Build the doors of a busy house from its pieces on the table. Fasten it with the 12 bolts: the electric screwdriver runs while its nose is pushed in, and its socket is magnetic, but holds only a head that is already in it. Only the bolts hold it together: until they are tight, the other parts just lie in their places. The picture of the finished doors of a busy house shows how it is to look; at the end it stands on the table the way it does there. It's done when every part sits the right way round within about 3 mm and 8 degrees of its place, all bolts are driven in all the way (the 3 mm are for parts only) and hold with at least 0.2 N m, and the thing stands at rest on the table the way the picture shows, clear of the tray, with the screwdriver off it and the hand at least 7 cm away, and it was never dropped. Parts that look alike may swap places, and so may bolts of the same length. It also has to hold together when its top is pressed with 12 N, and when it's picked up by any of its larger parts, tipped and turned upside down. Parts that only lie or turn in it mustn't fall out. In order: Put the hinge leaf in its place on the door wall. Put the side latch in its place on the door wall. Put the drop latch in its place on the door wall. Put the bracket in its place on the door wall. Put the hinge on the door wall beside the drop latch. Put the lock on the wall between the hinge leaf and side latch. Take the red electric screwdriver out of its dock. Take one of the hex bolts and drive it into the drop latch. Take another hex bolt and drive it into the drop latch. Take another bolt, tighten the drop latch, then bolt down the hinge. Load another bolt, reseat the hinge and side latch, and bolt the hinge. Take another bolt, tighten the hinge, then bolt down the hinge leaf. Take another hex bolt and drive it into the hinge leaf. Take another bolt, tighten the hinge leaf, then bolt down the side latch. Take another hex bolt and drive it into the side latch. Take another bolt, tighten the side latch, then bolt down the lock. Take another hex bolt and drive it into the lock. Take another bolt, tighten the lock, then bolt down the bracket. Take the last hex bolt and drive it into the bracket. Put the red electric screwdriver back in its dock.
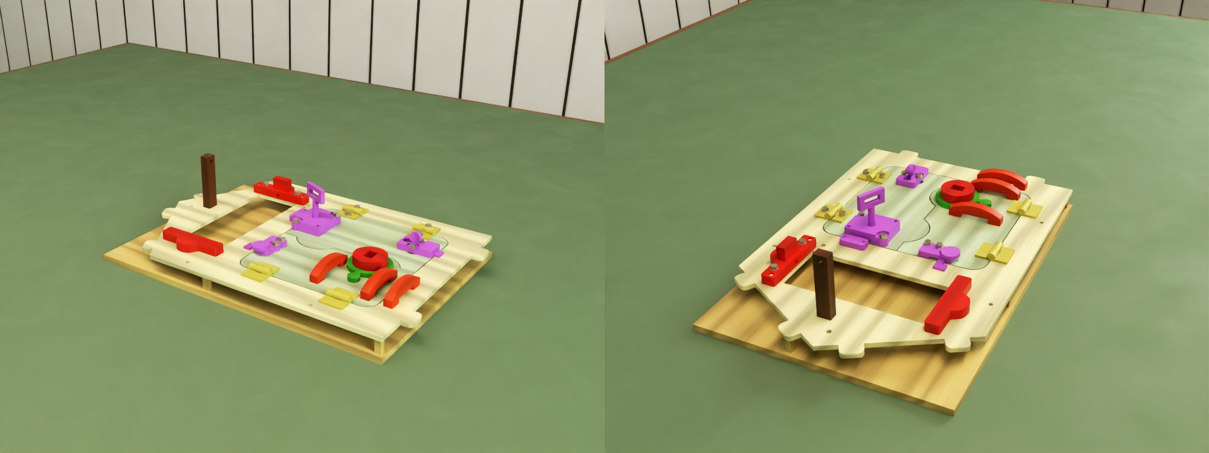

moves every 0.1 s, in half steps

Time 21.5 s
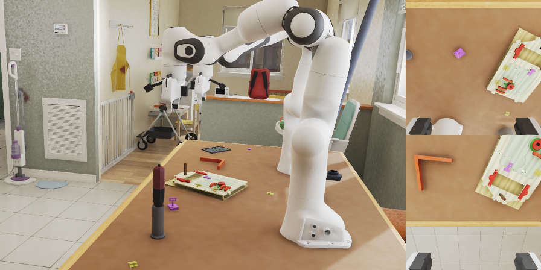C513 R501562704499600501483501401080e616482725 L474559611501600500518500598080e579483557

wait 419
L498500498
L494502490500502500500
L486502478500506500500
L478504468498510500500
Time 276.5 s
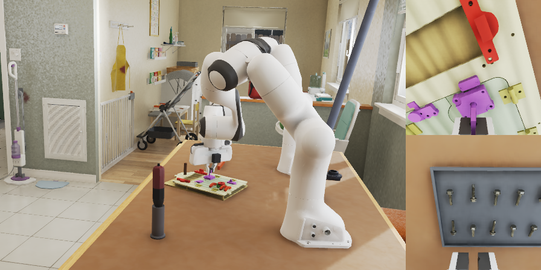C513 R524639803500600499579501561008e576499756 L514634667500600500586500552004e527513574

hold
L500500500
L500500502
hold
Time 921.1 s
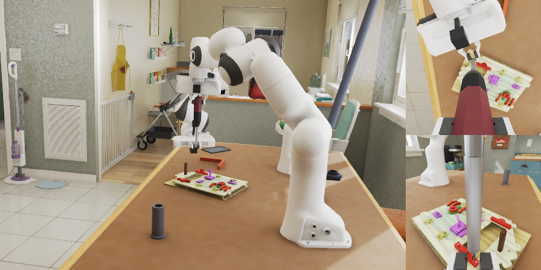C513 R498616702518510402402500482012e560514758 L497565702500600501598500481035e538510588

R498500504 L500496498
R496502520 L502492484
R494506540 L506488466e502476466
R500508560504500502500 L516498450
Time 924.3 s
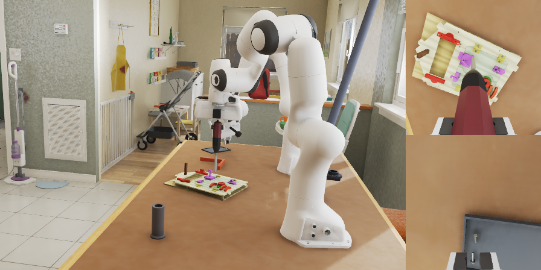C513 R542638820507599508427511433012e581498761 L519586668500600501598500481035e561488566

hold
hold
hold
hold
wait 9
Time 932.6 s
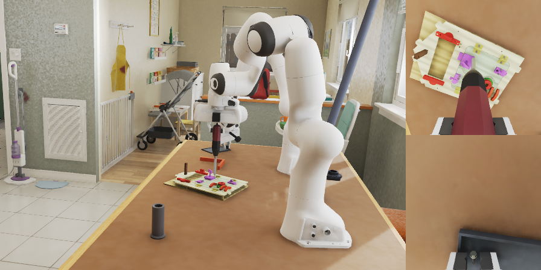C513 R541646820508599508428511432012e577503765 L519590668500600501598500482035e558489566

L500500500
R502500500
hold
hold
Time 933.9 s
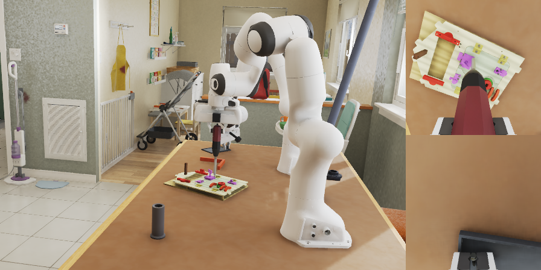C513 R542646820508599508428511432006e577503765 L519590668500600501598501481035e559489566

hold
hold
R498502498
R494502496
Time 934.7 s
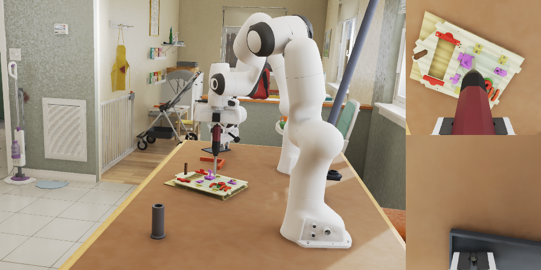C513 R540646819508599509428511432006e576503764 L519590668500600501598500481035e558489566

hold
hold
hold
hold
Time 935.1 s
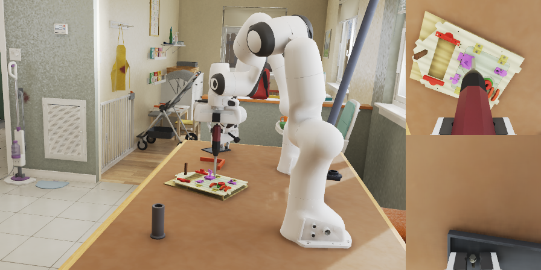C513 R540646819508599509428511432012e576503764 L519590668500600501598500481035e558489566

R500500500
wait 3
R500498500500500502500
R496492502498500504500
R492486506494500506500
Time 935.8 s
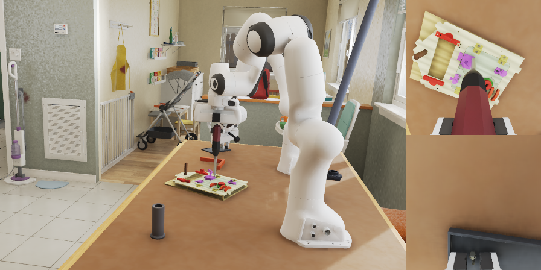C513 R539645819506600507428509432012e577503764 L519590668500600501598500481035e558489566

R490484510492500508500
R492488510492500508500
R494492506494500506500
R494494504496500506500
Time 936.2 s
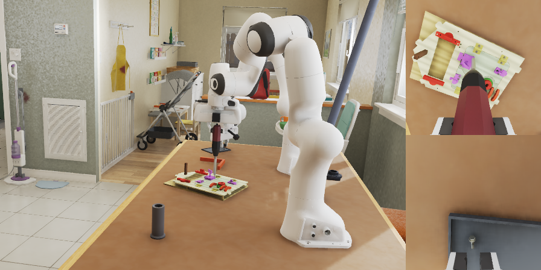C513 R538643821501600503427503431012e581502767 L519590668500600501598500482035e558489566

hold
R500500500498500500500
hold
R500500500
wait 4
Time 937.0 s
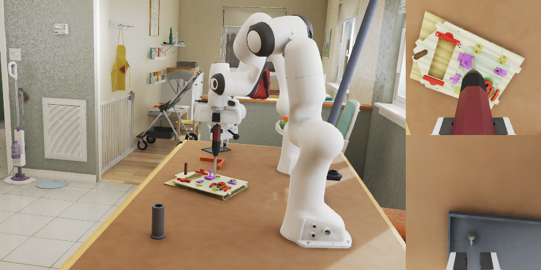C513 R537643821500600501427501431012e582502768 L519590668500600501598500481035e558489566

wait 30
R500502500
R500510500500498500500
R500514500500496500500
R502514500
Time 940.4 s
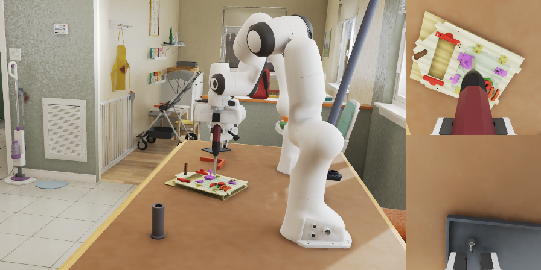C513 R537645821500600501429501430012e581503769 L519590668500600501598500481035e558489566

R502510500500498502500
R500506500
R500504502
hold
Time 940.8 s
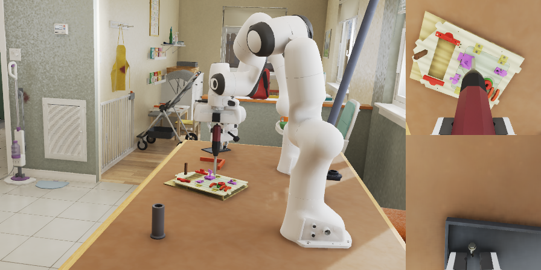C513 R537646821499600501429500429012e581504770 L519590668500600501598500481035e558489566

R502504502
hold
hold
R500500500
R500502500
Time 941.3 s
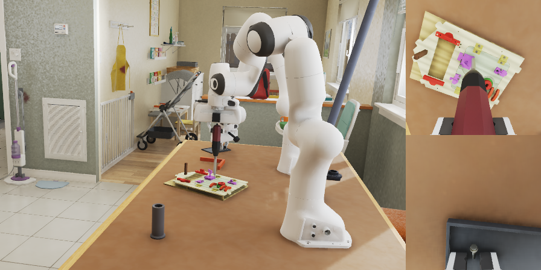C513 R538647821499600501429500429012e581504770 L519590668500600501598500481035e558489566

hold
R500502500
R500502500
R500504498
hold
R498504498
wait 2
R500504500500500500488
hold
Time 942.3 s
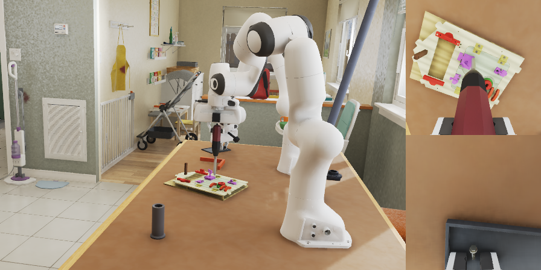C513 R537647821499600501429501430012e580504770 L519590668500600501598500481035e558489566

hold
R500500500500500500505
hold
hold
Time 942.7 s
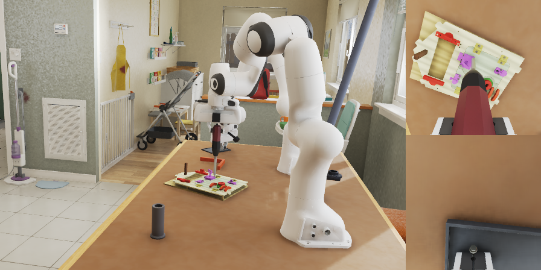C513 R537647821500600501429501430002e580504770 L519590668500600501598500481035e558489566

hold
hold
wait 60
R500500500500500500497
hold
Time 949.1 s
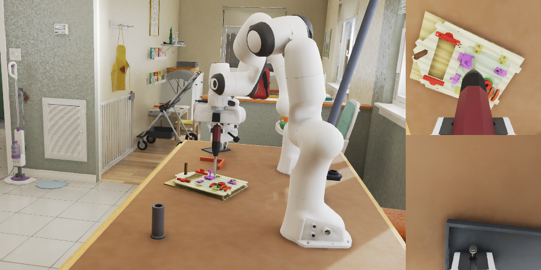C513 R537647821500600501429501430002e580504770 L519590668500600501598500481035e558489566

hold
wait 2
R500500500500500500508
hold
hold
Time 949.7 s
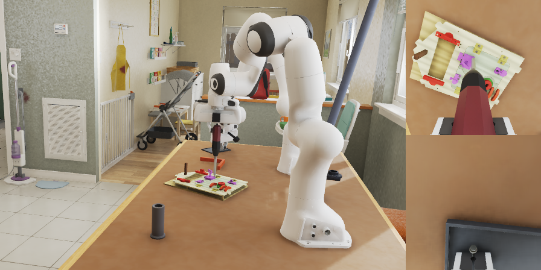C513 R537647821500600501429501430002e580504770 L519590668500600501598500481035e558489566

hold
hold
hold
R500500500500500500508
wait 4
R500498500
R500496500
R498494500
R498496500
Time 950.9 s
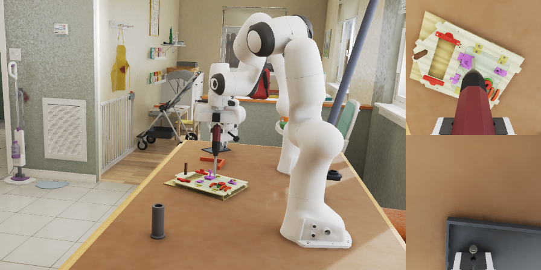C513 R537646821500600501429501430002e581504770 L519590668500600501598500481035e558489566

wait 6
R500500500500500500490
hold
hold
hold
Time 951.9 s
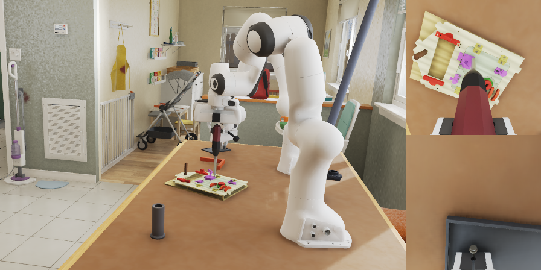C513 R537646821500600501429501430002e581504770 L519590668500600501598500481035e558489566

R502492500
R502480500
R500472502
R498474502
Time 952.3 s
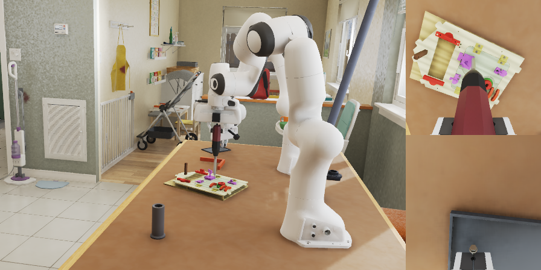C513 R537643821499600502429501430002e582501768 L519590668500600501598500481035e558489566

R500480500
R500484500
R502490498
hold
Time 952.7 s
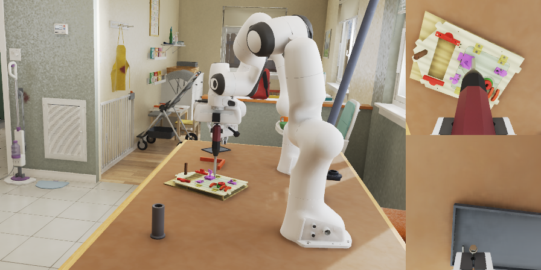C513 R538639821500600501429501430002e584499766 L519590668500600501598500481035e558489566

R500498500
hold
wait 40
R498498492
R492492478496502500500 L498500498
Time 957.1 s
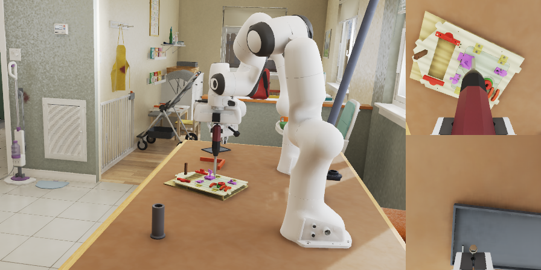C513 R537639821500600501429501430002e584499766 L519590668500600501598500481035e558489566

R486486462492506498500
R482480450490508498500 L500502498
R476474434486508496500 L502504500
R472468418484510496500 L502504500
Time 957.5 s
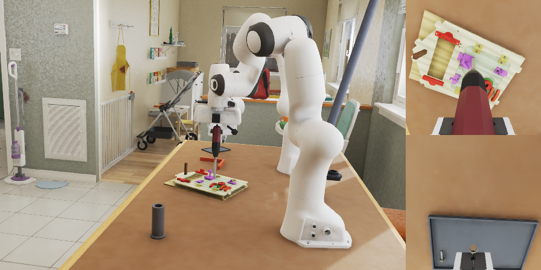C513 R534635810501600494425496434002e586496760 L519591668500600501598500481035e558489566

R470464410482510494500 L500502498
R470460410480512494500 L500504498
R470460408480512494500 L500504498
R468462406480510494500 L502506498
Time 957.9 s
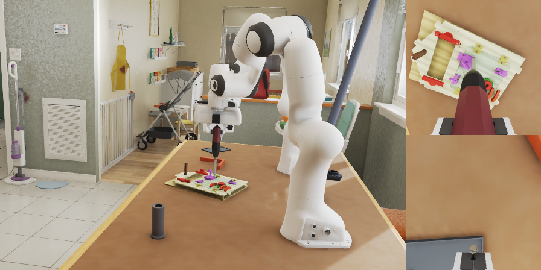C513 R527627790503598481419491442002e589491751 L519591667500600501598500481035e558489566

R466464406480510494500
R466464406480512492500 L500506498
R466464404482512492500
R468466402482510492500
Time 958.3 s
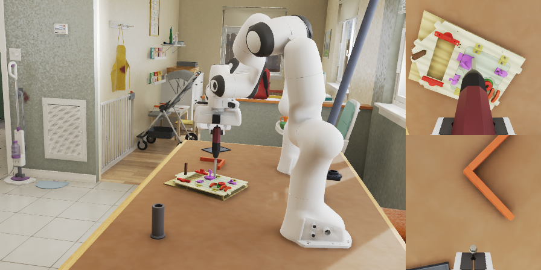C513 R521620772506595469414489449002e591488744 L519592667500600501598500481035e558489566

R467474400480510492500 L500504500498500500500
R463482400480512492500
R462496402480512492500 L500504498
R460510404480510490500
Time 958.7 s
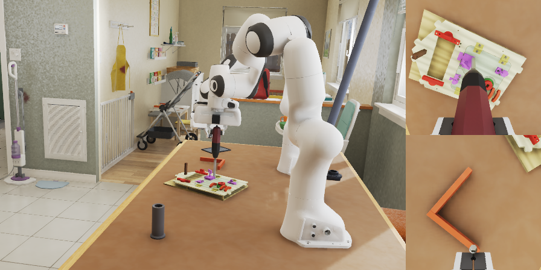C513 R514615751508590457410488459002e590488741 L518592667500600501598501481035e557489567

R460520404480510490500 L500504500
R460524402480510490500
R462524402482510492500 L500504498
R464522402482510492500
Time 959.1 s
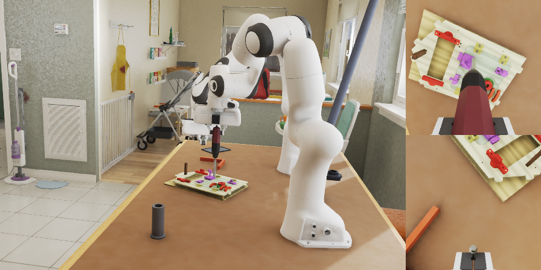C513 R505620727512581443406491468002e580492742 L518592667500600501598500481035e557489566

R466522404482510490500e454528510 L504504498
R468526406482510488500
R470528408482510490500
R470528410482510490500 L502506498
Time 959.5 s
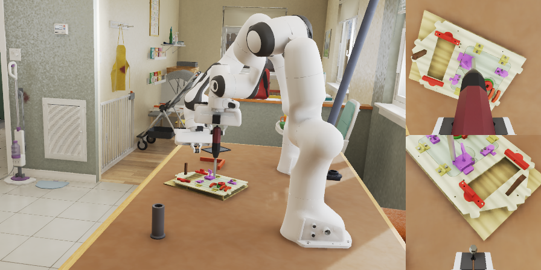C513 R498625707514572432403495476002e570499743 L519592667499600501598501481035e558489566

R474526418484508490500 L502508500
R476524432484508490500 L500506500
R480524444488508492500
R486526456 L500506498
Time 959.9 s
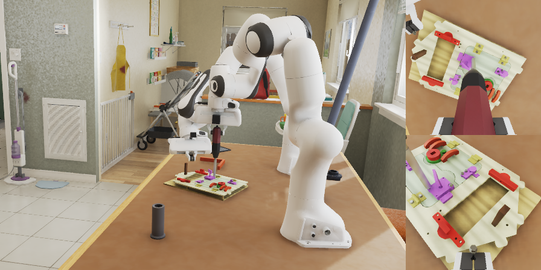C513 R493630691515563424402501481002e561507743 L519592667499600501598501481035e557489567

R490524466498502500500
R494522478 L500506498
R498520486
R502518492 L502506498
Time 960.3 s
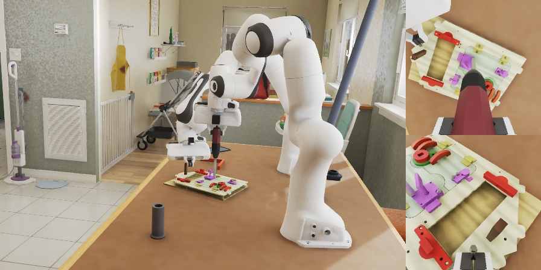C513 R492635686515563423402501482002e557511743 L518592667500600501598500481035e557489567

R502512494 L502506498
R500508496
R500508496 L500506500
R500508498
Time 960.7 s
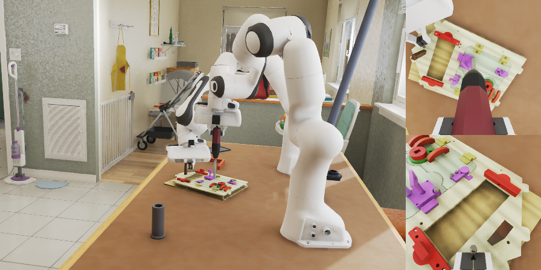C513 R492637685515563423402501482002e556512743 L519592667500600501598501481035e557489567

R500508500
R500508500
R500508500 L502506498
R500508500
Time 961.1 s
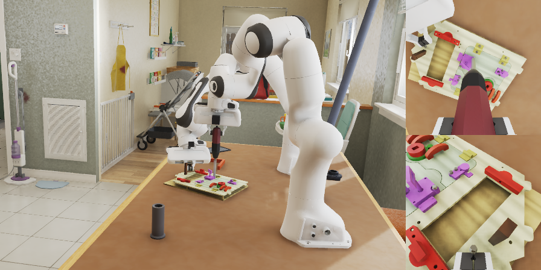C513 R492638685514563423402501482002e555514743 L518593667500600501598500481035e557490567

R500506500
R500504500 L502506500
R500502500
R500502500 L502506498
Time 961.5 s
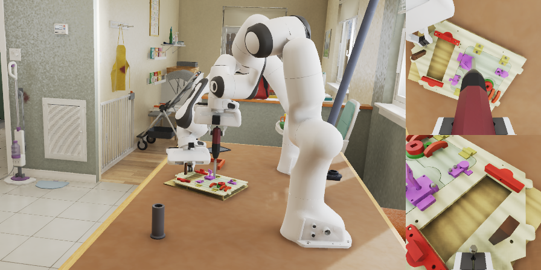C513 R492640685514563423402501482002e554514743 L519593668499600501598501482035e557490567

R500502500
R498502500 L502504498
R498502500
R500502500
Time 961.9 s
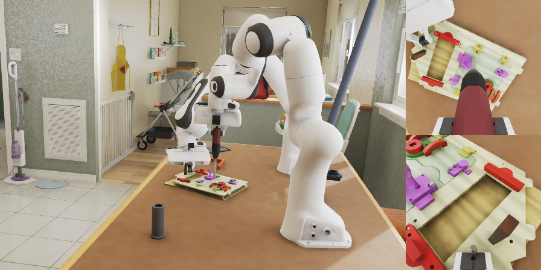C513 R492640685514563423402501482002e554515743 L519593667499600501598501482035e557489567

hold
R500504502
hold
hold
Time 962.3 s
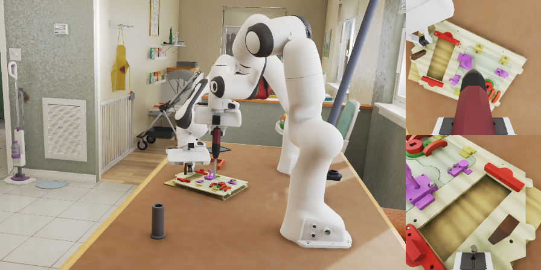C513 R492640685515562423402501482002e554515743 L519593667499600501598501482035e557489567

R500506500500500500500 L502506498
R500508502
hold
R500510502
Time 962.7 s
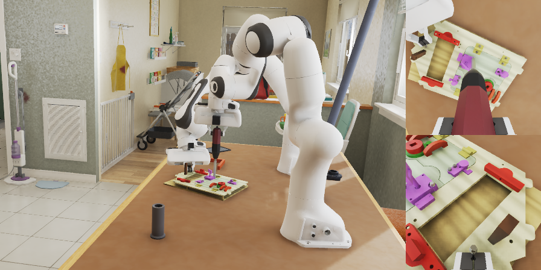C513 R492640685515562423402500482002e554515743 L519593667499600501598501482035e557489567

L502506500
hold
hold
hold
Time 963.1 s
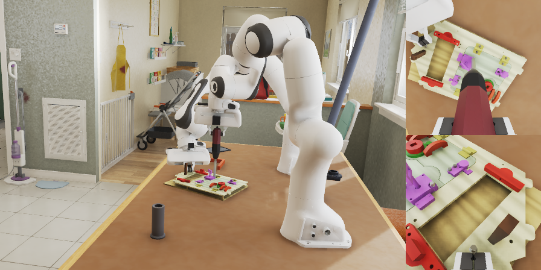C513 R492640685515562423402500481002e554515743 L519593667499600501598501482035e557490567

R500510500 L500506498
hold
hold
hold
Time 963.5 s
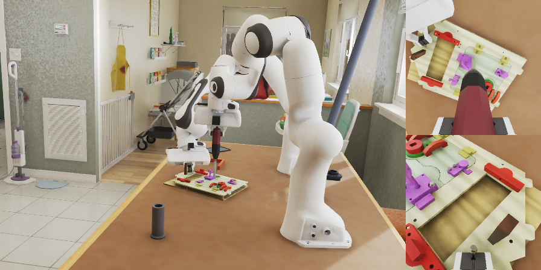C513 R492640685515562423402500482002e554515743 L519593667500600501598501483035e557490567

hold
hold
hold
hold
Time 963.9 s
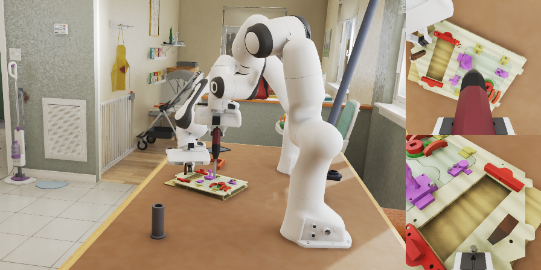C513 R492640685515562423402500482002e554515743 L519593667499600501598501482035e557490567

hold
hold
hold
L500504498
